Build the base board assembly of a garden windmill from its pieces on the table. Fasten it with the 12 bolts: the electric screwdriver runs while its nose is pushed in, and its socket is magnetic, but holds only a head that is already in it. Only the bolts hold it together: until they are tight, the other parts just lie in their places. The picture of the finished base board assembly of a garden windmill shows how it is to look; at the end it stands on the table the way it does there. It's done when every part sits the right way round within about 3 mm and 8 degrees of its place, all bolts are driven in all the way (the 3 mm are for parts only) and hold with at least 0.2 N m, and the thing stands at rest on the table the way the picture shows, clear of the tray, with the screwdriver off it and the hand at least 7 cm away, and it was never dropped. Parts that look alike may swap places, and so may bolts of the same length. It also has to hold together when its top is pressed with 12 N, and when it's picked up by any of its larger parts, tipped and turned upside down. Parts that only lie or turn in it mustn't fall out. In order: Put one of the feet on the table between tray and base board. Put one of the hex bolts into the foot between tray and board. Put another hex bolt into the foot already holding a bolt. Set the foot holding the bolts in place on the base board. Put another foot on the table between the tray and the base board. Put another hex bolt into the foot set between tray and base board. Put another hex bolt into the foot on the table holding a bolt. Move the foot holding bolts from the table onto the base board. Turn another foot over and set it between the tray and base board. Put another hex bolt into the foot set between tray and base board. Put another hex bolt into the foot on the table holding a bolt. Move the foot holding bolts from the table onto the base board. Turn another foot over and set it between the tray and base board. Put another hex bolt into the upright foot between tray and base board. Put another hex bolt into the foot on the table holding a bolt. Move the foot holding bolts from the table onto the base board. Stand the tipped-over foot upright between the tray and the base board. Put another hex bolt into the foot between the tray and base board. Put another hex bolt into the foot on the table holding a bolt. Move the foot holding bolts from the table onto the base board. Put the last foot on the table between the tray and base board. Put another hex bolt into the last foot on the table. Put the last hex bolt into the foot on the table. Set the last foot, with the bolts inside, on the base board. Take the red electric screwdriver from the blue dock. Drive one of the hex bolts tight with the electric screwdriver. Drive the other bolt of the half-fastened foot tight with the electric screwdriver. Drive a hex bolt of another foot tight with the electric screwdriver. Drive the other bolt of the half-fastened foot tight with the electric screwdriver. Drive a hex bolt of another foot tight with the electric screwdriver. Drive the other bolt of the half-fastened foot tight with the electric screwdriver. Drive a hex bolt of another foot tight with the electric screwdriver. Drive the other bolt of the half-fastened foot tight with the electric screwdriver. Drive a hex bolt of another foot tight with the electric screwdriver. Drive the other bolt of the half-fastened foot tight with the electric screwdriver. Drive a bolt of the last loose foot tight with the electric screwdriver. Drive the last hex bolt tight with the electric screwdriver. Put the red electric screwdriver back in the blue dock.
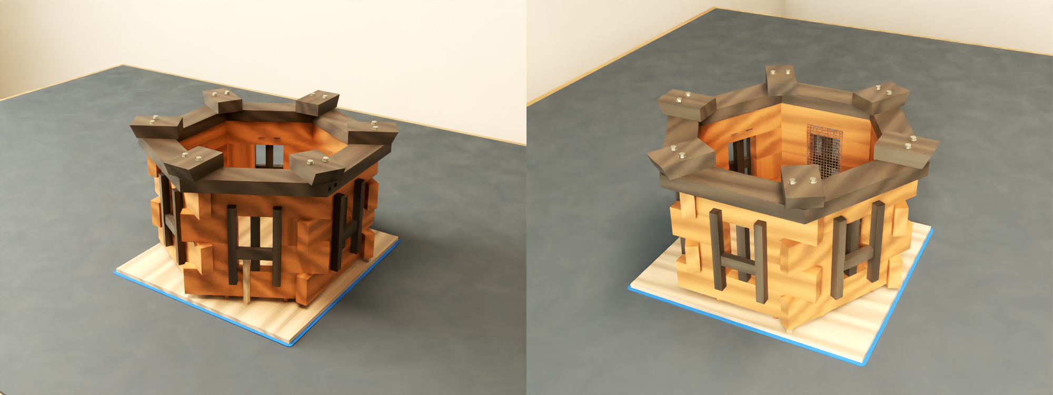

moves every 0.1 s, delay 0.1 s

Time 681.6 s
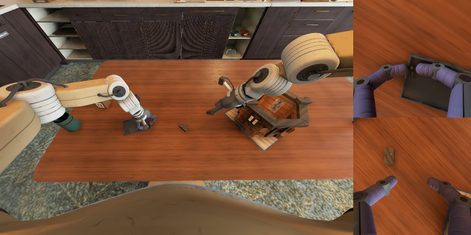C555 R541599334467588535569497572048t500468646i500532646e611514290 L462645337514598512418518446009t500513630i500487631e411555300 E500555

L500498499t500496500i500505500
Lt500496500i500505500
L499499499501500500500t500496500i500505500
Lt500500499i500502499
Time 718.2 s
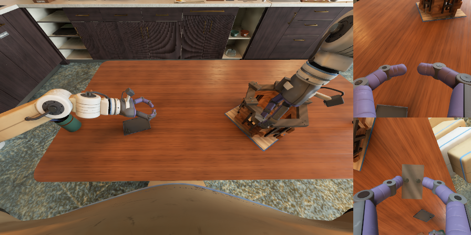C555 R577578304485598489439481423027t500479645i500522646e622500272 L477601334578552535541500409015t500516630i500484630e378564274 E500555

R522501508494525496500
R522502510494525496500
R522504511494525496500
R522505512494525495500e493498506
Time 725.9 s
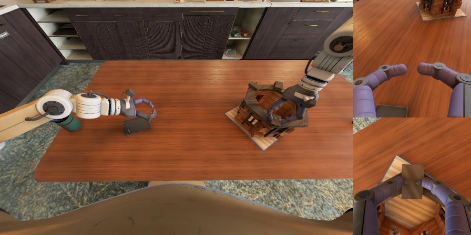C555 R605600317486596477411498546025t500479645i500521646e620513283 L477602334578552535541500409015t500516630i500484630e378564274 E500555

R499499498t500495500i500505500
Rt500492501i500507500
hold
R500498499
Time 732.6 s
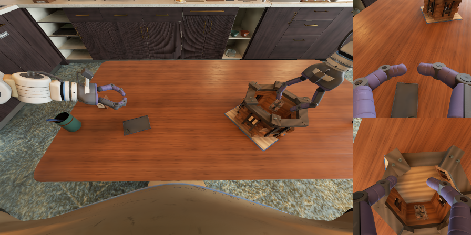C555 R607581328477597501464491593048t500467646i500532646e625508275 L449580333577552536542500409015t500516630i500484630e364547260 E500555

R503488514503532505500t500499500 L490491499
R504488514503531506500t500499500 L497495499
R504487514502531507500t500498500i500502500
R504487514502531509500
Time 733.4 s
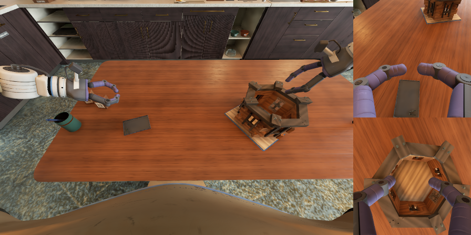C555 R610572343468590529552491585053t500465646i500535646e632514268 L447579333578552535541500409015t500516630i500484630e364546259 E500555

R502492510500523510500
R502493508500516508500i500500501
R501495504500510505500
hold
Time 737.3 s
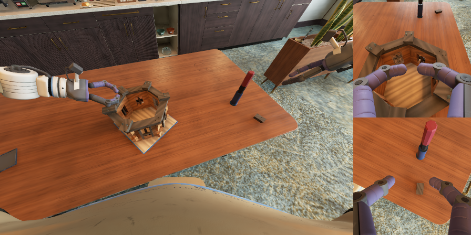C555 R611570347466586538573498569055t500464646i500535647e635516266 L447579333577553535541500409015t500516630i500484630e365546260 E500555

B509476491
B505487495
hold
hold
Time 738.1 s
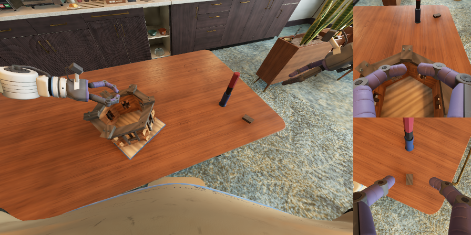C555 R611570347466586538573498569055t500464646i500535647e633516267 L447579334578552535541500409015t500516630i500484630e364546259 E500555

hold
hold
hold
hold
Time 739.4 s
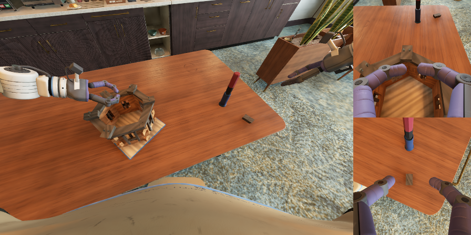C555 R611574347466586538572498569055t500464646i500535647e634517267 L447579334578552535541500409015t500516630i500484630e364546259 E500555

R500537498
R500544497
R500547496501501500500
R501549496
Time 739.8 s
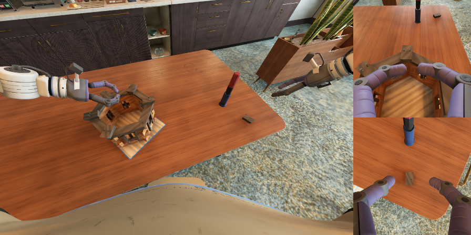C555 R611591347467587537573498569055t500464646i500535647e636526265 L447579333578552535541500409015t500516630i500484630e364546259 E500555

R501547496
R501548497e499516504
R501546498
R502546498501501500500
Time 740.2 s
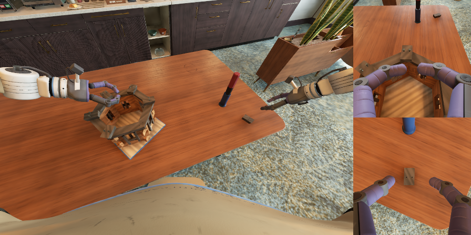C555 R611615346467587538573498568055t500464646i500535647e636534267 L447580334578552535541500409015t500516630i500484630e364546259 E500555

R502546496
R500540496
R499532496
R500522497
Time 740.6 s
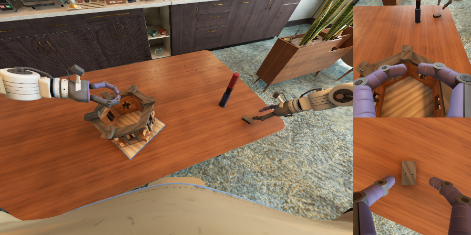C555 R612629345467586538573498568055t500464646i500535647e635542269 L447580334578552535541500409015t500516630i500484630e364546259 E500555

R500514498
R500506499
hold
hold
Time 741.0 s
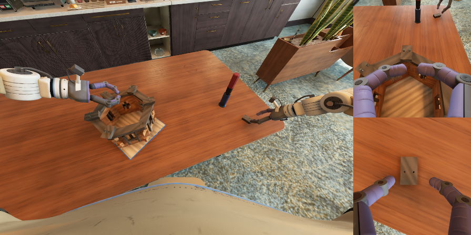C555 R612633345467586538574498568055t500464646i500535647e634544269 L447580334578552535541500409015t500516630i500484630e364546259 E500555

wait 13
R498499499
R495502501500499500500
R491507503
R489511505500499501500
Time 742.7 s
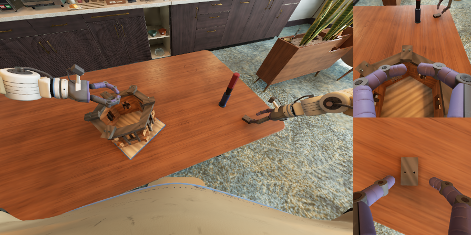C555 R610634345467586538573498568055t500464646i500535647e633545271 L447580334578552535541500409015t500516630i500484630e364546259 E500555

R489513506500499500500
R492513505
R494510504
R497505502
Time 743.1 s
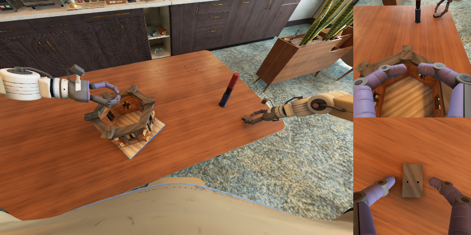C555 R607640348466586537572498569055t500464646i500535647e630548275 L447580334578552535541500409015t500516630i500484630e364546259 E500555

hold
hold
Rt500507501i500493500
Rt500512501i500488500
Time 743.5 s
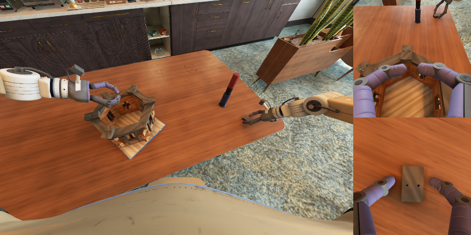C555 R606641348466586538572498569052t500466646i500534647e630549275 L447580334578552535541500409015t500516630i500484630e364546259 E500555

Rt500512500i500487500
Rt500508500
Rt500509497i500488496
Rt500518493i500475490
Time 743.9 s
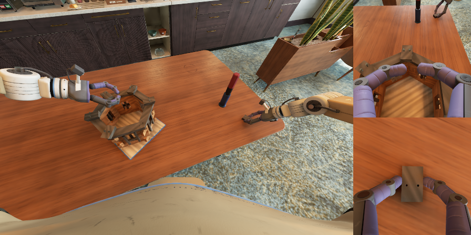C555 R606641348466586538572498569030t500477646i500523647e630549275 L447580334578552535541500409015t500516630i500484630e364546259 E500555

Rt500526488i500463481
Rt500526488i500462481
Rt500526488i500462480
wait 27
Rt500525489
hold
hold
hold
hold
hold
hold
hold
hold
hold
hold
hold
hold
hold
hold
hold
hold
hold
hold
hold
hold
hold
hold
hold
hold
hold
hold
R500496499
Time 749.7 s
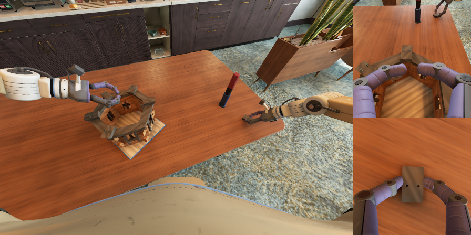C555 R606641348466586538572498569027t500479645i500522646e630549275 L447580334578552535541500409015t500516630i500484630e364546259 E500555

R500490499
R498481499501498500500
R494473498502495498500
R489470498505489495500
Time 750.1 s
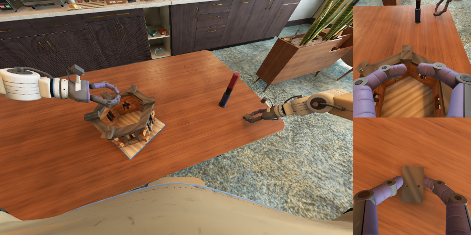C555 R605635348466586538570496571027t500479645i500522646e632545273 L447580334578552535541500409015t500516630i500484630e364546259 E500555

R487475497508480491500
R484481497510473488500
R482486497511471487500e499488503
R481487497511471487500
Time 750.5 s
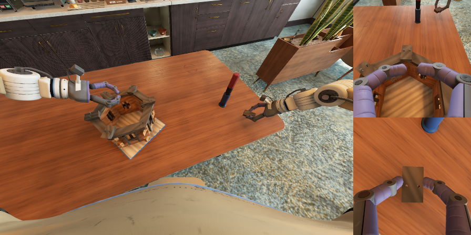C555 R599627347467586538541476588027t500479645i500522646e633540272 L447580334578552535541500409015t500516630i500484630e364546259 E500555

R480487497511471487500
R480487497511471487500
R481488497511472487500
R481488497511471487500
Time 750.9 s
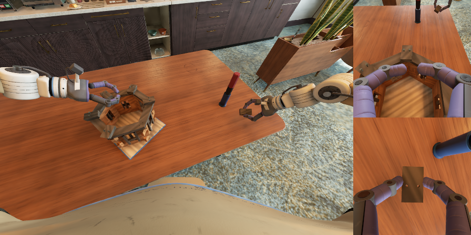C555 R591622345468586539496458591027t500479645i500522646e633536273 L447579333578552535541500409015t500516630i500484630e364546259 E500555

R481488496511471487500e496490506
R481487496511471487500
R482486496511472486500
R482487496510472486500
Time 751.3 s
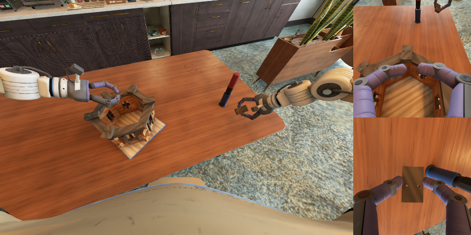C555 R583618343468586539453450572027t500479645i500522646e632532275 L447580334578552535541500409015t500516630i500484630e364546259 E500555

R481487497510471486500
R481488497510471487500
R482487496511471486500e492488509
R482487496511471486500
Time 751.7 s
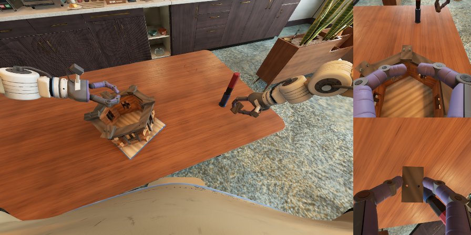C555 R576614342470587539419455537027t500479645i500522646e629528277 L447580334578552535541500409015t500516630i500484630e364546259 E500555

R482487497510471486500
R481488497510471486500e491496509
R481487497510472486500
R481488496510472486500
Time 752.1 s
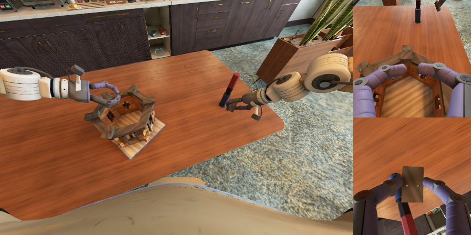C555 R569609341471587540404471495027t500479645i500522646e626524280 L447580333578552535541500409015t500516630i500484630e364546259 E500555

R481486496510471486500
R481488496509471485500
R481488496509471485500
R481487496510471485500
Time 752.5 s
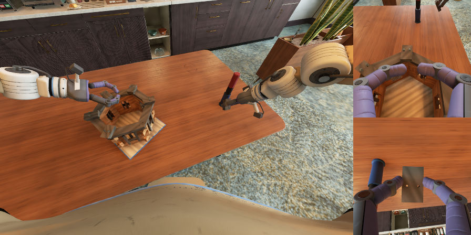C555 R562604340473588540412495453027t500479645i500522646e621520284 L447579333578552535541500409015t500516630i500484630e364546259 E500555

R481487495510471486500
R481487496509472486500e483485510
R481488496509471485500
R481487496509471485500
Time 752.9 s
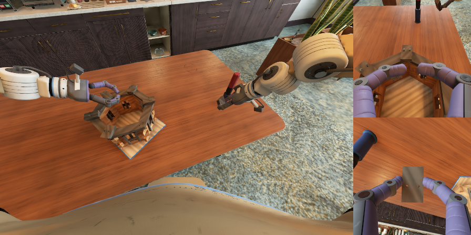C555 R555600340475588541440519422027t500479645i500522646e615514288 L447580334578552535541500409015t500516630i500484630e364546259 E500555

R481487496509471485500
R481486496509471485500
R482487496509472485500e479484507
R482487497509472485500
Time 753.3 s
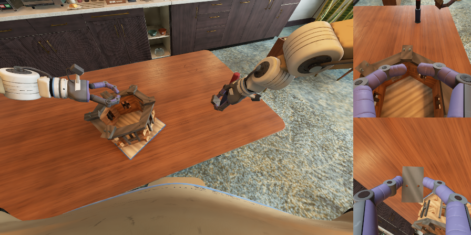C555 R547594339477588542482539410027t500479645i500522646e607508291 L447580333578552535541500409015t500516630i500484630e364546259 E500555

R482487497508471485500
R483488496508471485500
R482488496509471485500
R482488496509471485500e478485502
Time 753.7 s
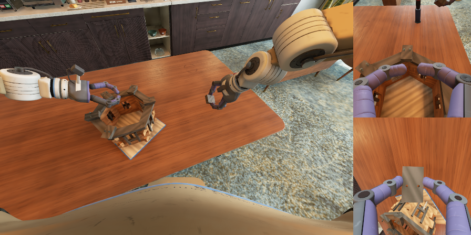C555 R539590339478587544530549418027t500479645i500522646e599503292 L447580334578552535541500409015t500516630i500484630e364546259 E500555

R482489497508472485500
R481488497508471485500
R482488497508472485500
R482487497508471485500
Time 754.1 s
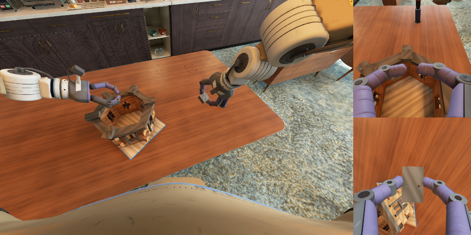C555 R530585339479587545573544448027t500479645i500522646e590497293 L447581334578552535541500409015t500516630i500484630e364546259 E500555

R483487497508471485500
R482486496508471484500e477486495
R483487496507472484500
R482487495507471484500
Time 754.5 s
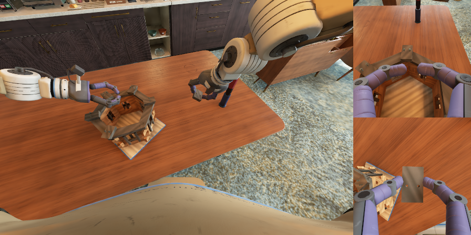C555 R522580338480587546594530482027t500479645i500522646e581491291 L447581334578552535541500409015t500516630i500484630e364546259 E500555

R482487495507471485500
R483488496507472485500
R486490496506476487500
R487491497506479489500
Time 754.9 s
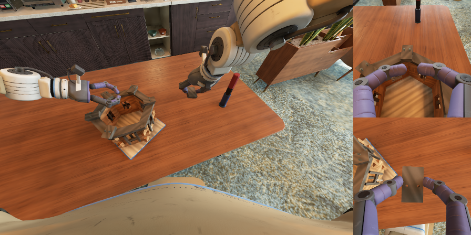C555 R514575337481587546597509522027t500479645i500522646e574488288 L447580334578552535541500409015t500516630i500484630e364546259 E500555

R490492497505483491500e485493493
R493494498503488494500
R497496498501495497500
hold
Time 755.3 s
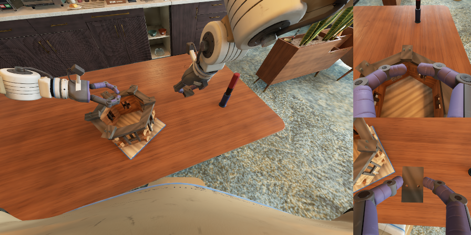C555 R510573336481586547592499540027t500479645i500522646e570485286 L447580334578552535541500409015t500516630i500484630e365546259 E500555

R501498499500500500500
hold
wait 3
B499502501
B497508503
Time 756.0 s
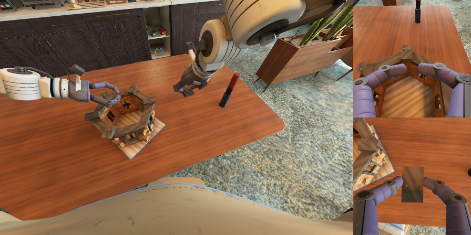C555 R510573336481586547592499540027t500479645i500522646e569485286 L447580334578552535541500409015t500516630i500484630e364546259 E500555

B494516506
B490525509
B487533512
B484541515
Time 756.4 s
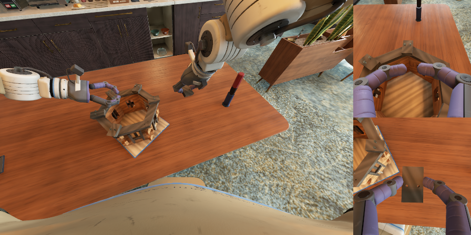C555 R510573336481586547592499540027t500479645i500522646e566485285 L447580333577552535541500409015t500516630i500484630e361546257 E500555

B482546517
B480551518
B479553519
B478555520
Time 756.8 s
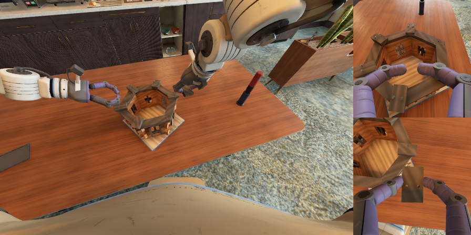C555 R510573336481586547592499540027t500479645i500522646e565485285 L447580333578552535541500409015t500516630i500484630e361546257 E500555

B479553520
B480551519
B481548518
B483543516
